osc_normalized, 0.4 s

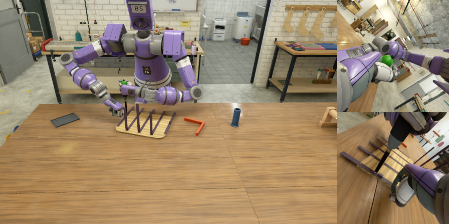R 337 -110 788, 0 0 -100, 8 100 0, 0, tips 18 40 106, 20 50 107, 6 44 64, -10 43 57. L 214 -116 971, -76 -65 3, -65 76 -5, 0, tips 35 -65 102, 20 -39 66, 5 -38 66, -10 -35 60. Base. Camera 1486 408 1547, -85 -15 -50, -18 98 2

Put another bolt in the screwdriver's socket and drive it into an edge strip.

[0.000, 0.000, 0.000, 0.000, 0.000, 0.000, 1.00, 0.000, 0.000, 0.000, 0.000, 0.000, 0.000, 0.000, 0.000, 0.000, 0.000, 0.000, 0.000, 0.007, 0.003, -0.021, 0.000, 0.000, 0.000, 1.00, 0.000, 0.000, 0.000, 0.000, 0.000, 0.000, 0.008, 0.001, 0.000, 0.007, -0.001, -0.004, 0.000, 0.000, 0.000]
